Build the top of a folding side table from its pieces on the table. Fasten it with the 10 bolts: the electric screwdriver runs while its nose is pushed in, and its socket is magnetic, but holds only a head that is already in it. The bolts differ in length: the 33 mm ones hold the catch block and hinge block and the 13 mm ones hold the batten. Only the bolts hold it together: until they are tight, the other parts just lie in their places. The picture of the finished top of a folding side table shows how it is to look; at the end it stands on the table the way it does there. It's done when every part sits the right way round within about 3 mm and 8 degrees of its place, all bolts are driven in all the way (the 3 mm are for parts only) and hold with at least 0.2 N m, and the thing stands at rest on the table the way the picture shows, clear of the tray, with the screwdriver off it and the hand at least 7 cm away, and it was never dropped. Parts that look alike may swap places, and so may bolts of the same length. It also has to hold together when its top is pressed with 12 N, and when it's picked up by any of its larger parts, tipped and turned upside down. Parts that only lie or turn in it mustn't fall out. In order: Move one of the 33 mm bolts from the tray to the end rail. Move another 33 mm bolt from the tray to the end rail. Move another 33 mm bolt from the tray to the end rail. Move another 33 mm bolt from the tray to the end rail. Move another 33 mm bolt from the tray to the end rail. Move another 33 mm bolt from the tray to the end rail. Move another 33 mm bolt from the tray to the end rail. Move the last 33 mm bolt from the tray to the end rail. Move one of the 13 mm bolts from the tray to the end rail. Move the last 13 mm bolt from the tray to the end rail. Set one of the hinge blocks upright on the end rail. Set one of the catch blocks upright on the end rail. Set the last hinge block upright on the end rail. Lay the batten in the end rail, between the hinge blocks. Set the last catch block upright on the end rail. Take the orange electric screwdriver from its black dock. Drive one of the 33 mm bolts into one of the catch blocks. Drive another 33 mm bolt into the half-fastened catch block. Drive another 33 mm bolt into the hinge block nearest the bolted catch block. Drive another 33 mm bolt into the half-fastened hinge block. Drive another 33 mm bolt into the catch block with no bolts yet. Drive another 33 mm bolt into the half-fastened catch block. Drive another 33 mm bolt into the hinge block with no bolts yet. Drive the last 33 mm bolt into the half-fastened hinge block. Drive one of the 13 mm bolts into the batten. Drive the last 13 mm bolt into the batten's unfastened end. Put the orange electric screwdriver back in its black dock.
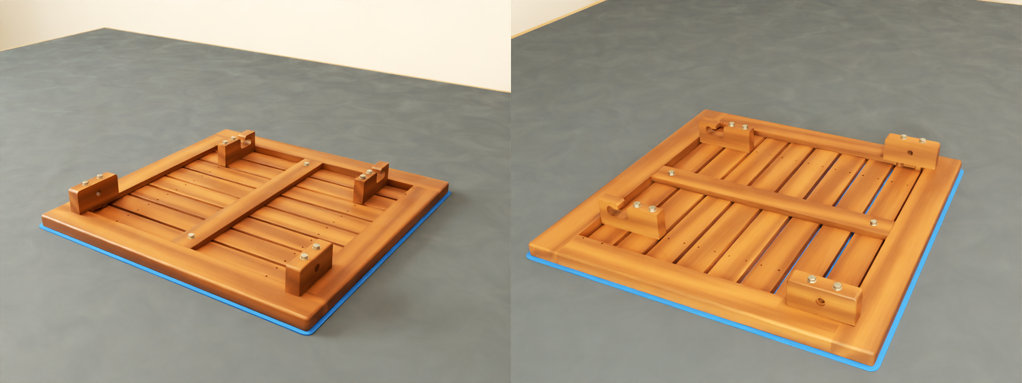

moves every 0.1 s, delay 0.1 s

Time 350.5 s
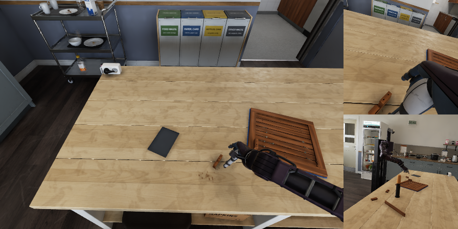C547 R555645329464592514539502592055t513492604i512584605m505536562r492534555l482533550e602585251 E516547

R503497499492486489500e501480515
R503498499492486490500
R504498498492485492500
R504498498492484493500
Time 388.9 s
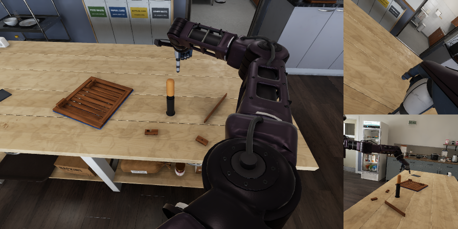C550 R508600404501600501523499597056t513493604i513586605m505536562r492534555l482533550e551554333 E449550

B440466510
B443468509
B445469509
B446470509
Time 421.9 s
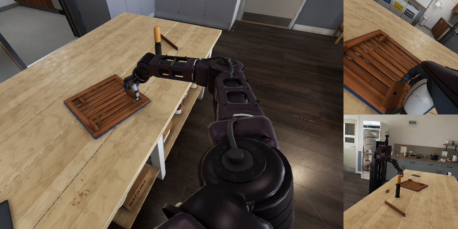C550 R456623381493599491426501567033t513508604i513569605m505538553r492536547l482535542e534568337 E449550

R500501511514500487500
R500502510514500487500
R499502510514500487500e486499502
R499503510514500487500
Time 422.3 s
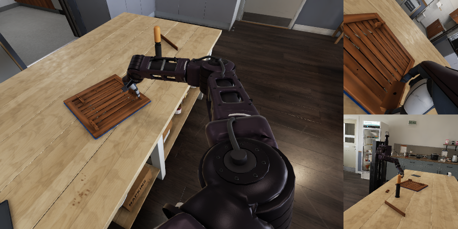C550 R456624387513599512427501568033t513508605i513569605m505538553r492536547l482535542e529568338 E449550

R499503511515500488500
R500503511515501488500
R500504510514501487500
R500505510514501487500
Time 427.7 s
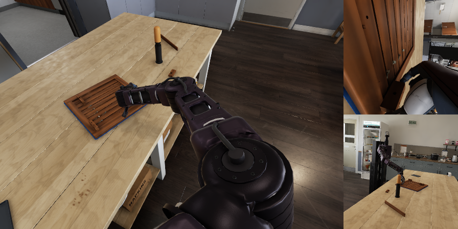C550 R458641399550569552428501569039t513504605i513574606m505538553r492536547l482535542e507579333 E449550

Ri500508500m500500505r500499504l500498505
Rm500500505r500499505l500498505
Rm500500505r500499504
Rr500499503l500500502
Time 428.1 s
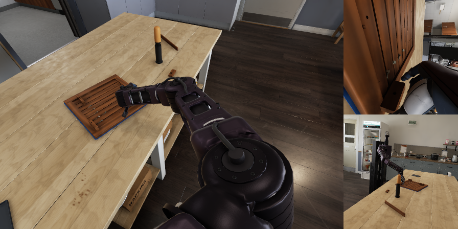C550 R458641399550569552428501569051t513496605i513583606m505537559r492534553l482533548e507579333 E449550

hold
Rm500500501r500500501
Rl500500501
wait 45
R500498499
R499493498
R498487497
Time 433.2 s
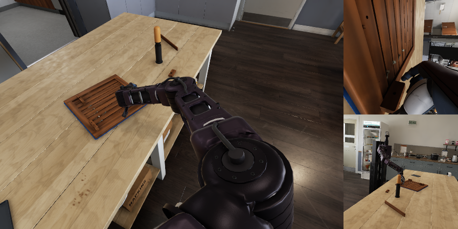C550 R458641399550569552428501569051t513496605i513583606m505537562r492534555l482533550e507579333 E449550

R499483497
R499482497
R499476498
R500469499
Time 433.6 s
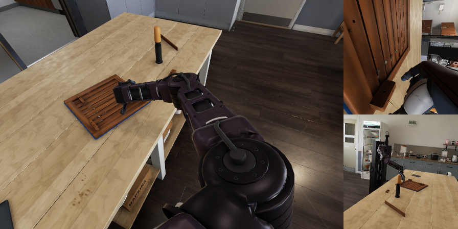C550 R457635399550569552428501569051t513496605i513583606m505537562r492534555l482533550e509577335 E449550

R501462498
R500455499
R500451499
R500451498e507476506
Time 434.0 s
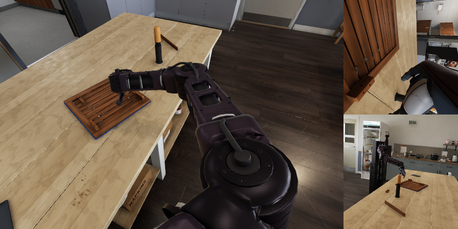C550 R457620398550569552428501569051t513496605i513583606m505537562r492534555l482533550e513570337 E449550

R501451499
R500450499
R500454499
R500460498
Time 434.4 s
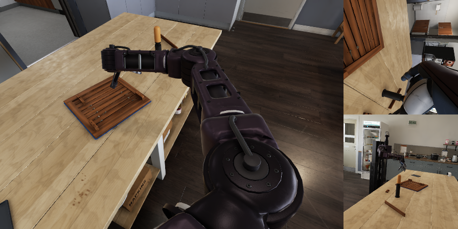C550 R457599399550569552428501569051t513496605i513583606m505537562r492534555l482533550e516560340 E449550

R500469499e500484501
R500476499
R500486499e499488501
R500494499
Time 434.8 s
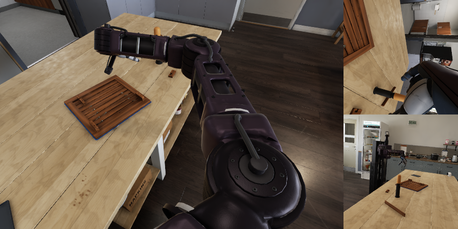C550 R457586398550569552428501569051t513496605i513583606m505537562r492534555l482533550e516555340 E449550

hold
hold
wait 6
B500498501
B499494502
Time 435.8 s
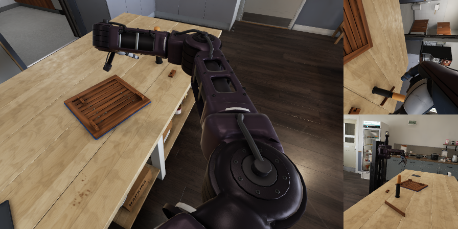C550 R457584399550569552428501569051t513496605i513583606m505537562r492534555l482533550e516553340 E449550

B498491504
B497487505
B497484507
B496481508
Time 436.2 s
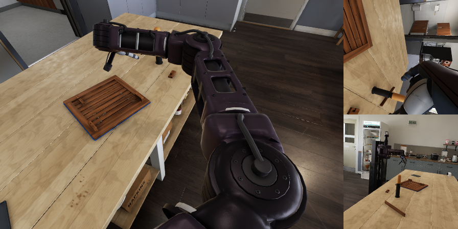C550 R458584399551569552428501569051t513496605i513583606m505537562r492534555l482533550e517553340 E449550

B496477509
R500499498 B495474511
B495471512
B494468513
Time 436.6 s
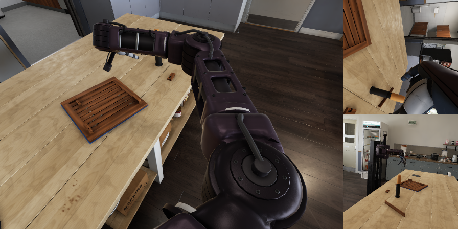C550 R458584399550569552428501569051t513496605i513583606m505537562r492534555l482533550e517553340 E449550

B494464514
B493462516
B492459517
B492456518
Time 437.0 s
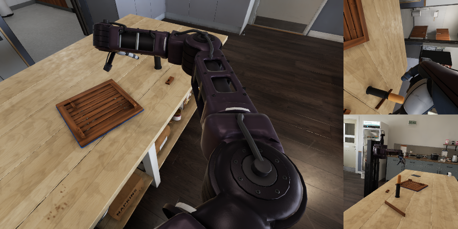C550 R458584399550569552428501569051t513496605i513583606m505537562r492534555l482533550e516553340 E449550

B492454519
B492451520
B491449521
B490447522
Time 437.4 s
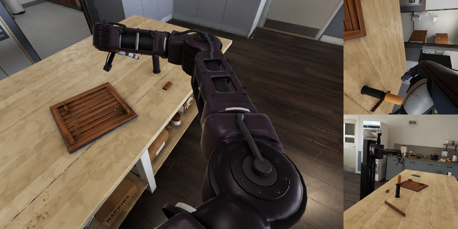C550 R458584399550569552428501569051t513496605i513583606m505537562r492534555l482533550e516553340 E449550

B490445523
B490442524
B490441524
B490439525
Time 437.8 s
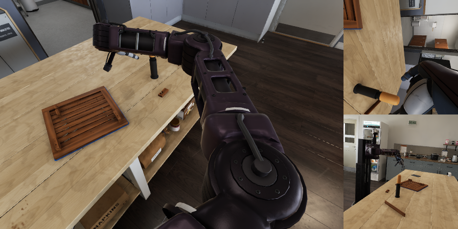C550 R457584399550569552428501569051t513496605i513583606m505537562r492534555l482533550e516553341 E449550

B489438526
B489437526
B489436526
B489434527
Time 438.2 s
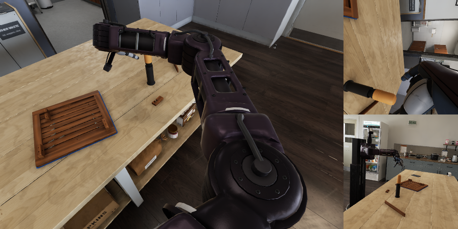C550 R457584399551569552428501569051t513496605i513583606m505537562r492534555l482533550e516553340 E449550

B489434527
B489433527
B489434527
B488434527
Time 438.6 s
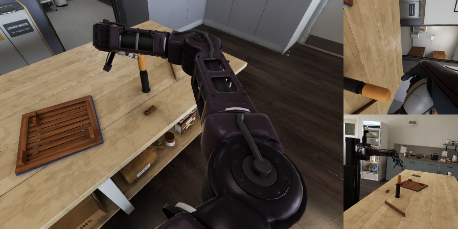C550 R457584399550569552428501569051t513496605i513583606m505537562r492534555l482533550e516553340 E449550

B488434527
B489433528
B489434527
B489434527
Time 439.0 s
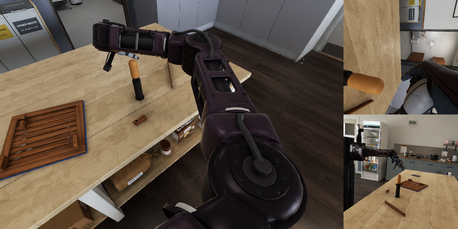C550 R457584399550569552428501569051t513496605i513583606m505537562r492534555l482533550e516553340 E449550

B489435527
B489437526
B489438525
B490440525
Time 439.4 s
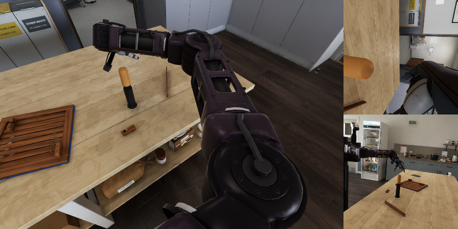C550 R457584398550569552428501569051t513496605i513583606m505537562r492534555l482533550e516553340 E449550

B490442524
B490443523
B490444523
B491446522
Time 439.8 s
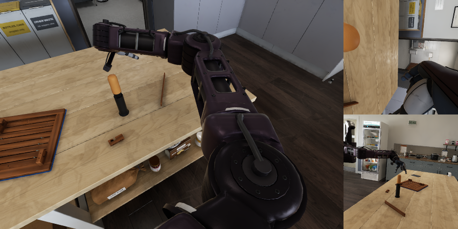C550 R457584398551569552428501569051t513496605i513583606m505537562r492534555l482533550e516553340 E449550

B491449521
B491451520
B492454519
B492456518
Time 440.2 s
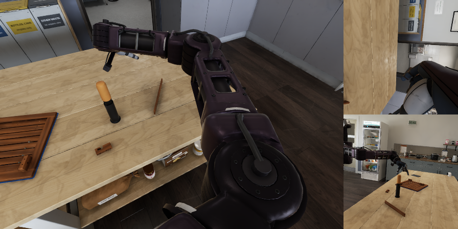C550 R457584398550569552428501569051t513496605i513583606m505537562r492534555l482533550e516553340 E449550

B492458517
B493461516
B494465515
B494468514
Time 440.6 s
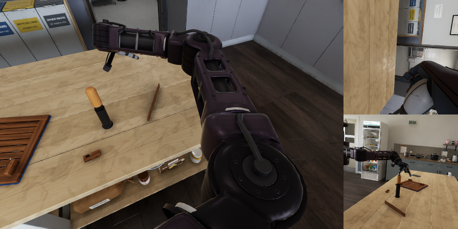C550 R457584398550569552428501569051t513496605i513583606m505537562r492534555l482533550e516553340 E449550

B494470512
B495473511
B496477509
B497481508
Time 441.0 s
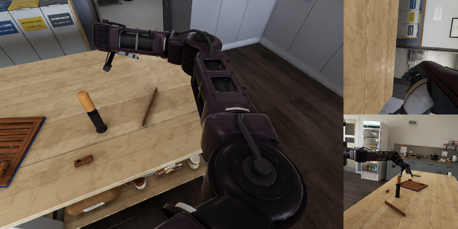C550 R457584398550569552428501569051t513496605i513583606m505537562r492534555l482533550e516553340 E449550

B497484507
B497487506
B498490504
B499494502
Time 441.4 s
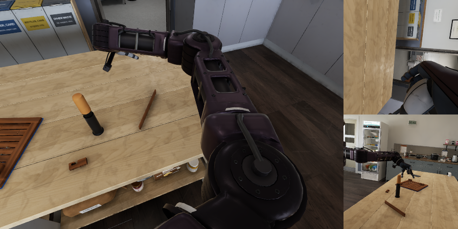C550 R457584398551569552428501569051t513496605i513583606m505537562r492534555l482533550e516553340 E449550

hold
hold
hold
hold
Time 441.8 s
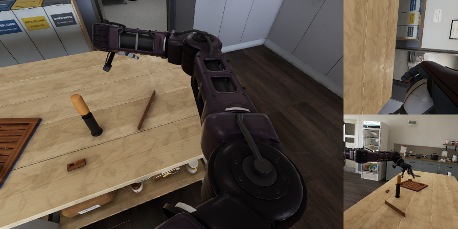C550 R457584398550569552428501569051t513496605i513583606m505537562r492534555l482533550e516553340 E449550

hold
hold
hold
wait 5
R502498497498498501500
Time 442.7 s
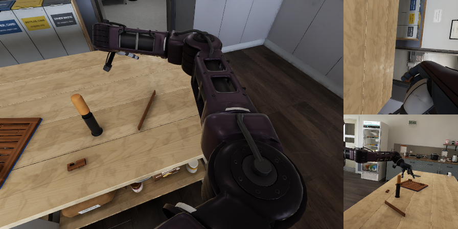C550 R457584399550569552428501569051t513496605i513583606m505537562r492534555l482533550e516553340 E449550

R503499495495496503500e511495500
R506509493491495504500
R507521491489493506500
R508528490487492507500
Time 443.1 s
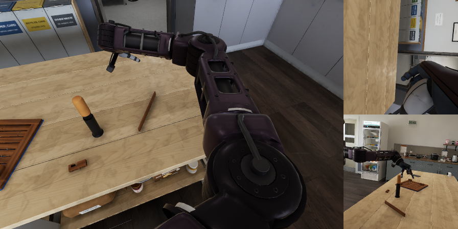C550 R459588397546575549425503566051t513496605i513583606m505537562r492534555l482533550e520554340 E449550

R509528490486491507500
R509528490486491507500
R509528490486491507500t500498500i500501500
R509530490486491507500
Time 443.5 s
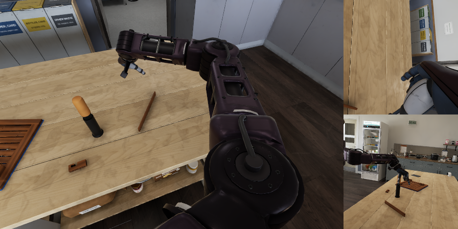C550 R462603392530588536415508553051t513496605i513583606m505537562r492534555l482533550e531558339 E449550

R509531490486491507500t500498500i500502500
R509531490486491507500
R508530491486491507500t500497499i500503499
R508530491486491507500
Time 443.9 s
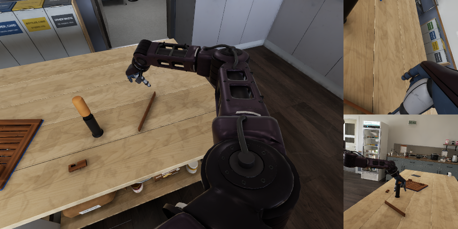C550 R465615388519596522409508541055t512493604i513585605m505537562r492534555l482533550e535561338 E449550

R507529491486492507500t500497499i500504499e503509500
R507528492487493507500
R506525493490494506500i500503499
R504525494493495504500t500499500
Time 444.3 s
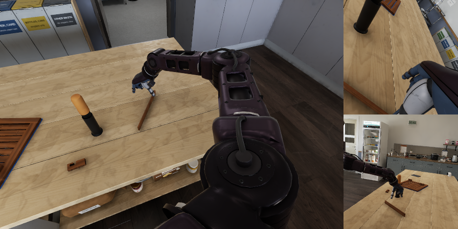C550 R468625385507600504404506528059t512491603i513588604m505537562r492534555l482533550e536563337 E449550

R502524495495497502500
R502521497
R501517498499499501500
R501509499
